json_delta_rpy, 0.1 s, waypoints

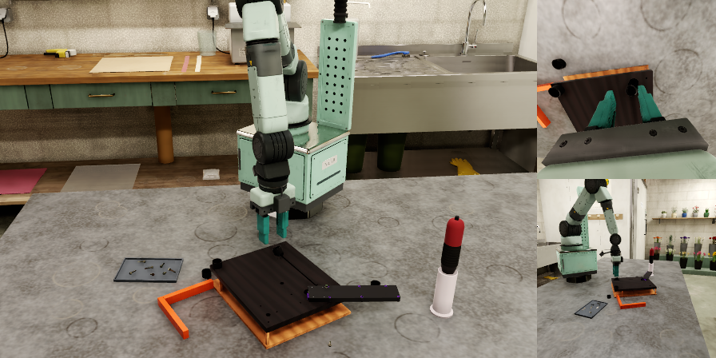R 307 176 98, 0 0 -100, -96 29 0, 40. Camera 1141 840 712, -71 -58 -40, -63 78 0

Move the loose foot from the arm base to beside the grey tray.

{"arm": {"position": {"x": -2.8, "y": 3.5, "z": -10.8}, "rotation": {"roll": -0.2, "pitch": 0.1, "yaw": 26.9}}}
